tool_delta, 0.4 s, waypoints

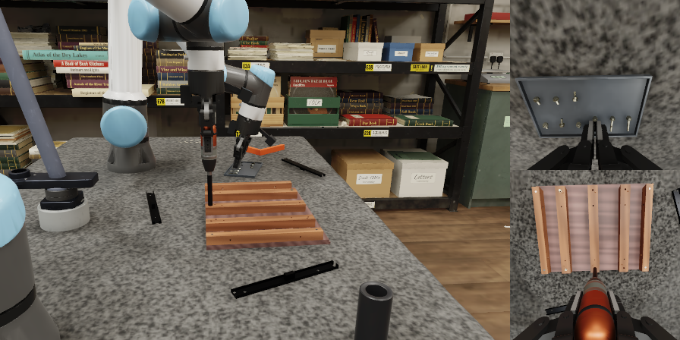R -99 199 845, 1 100 0, 10 -1 -99, 34. L -50 348 1204, -26 96 5, -20 0 -98, 2. Camera 379, 0 30 95, 100 -1 0

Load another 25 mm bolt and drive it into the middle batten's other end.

R500500502499499499491 L499501498500500500498
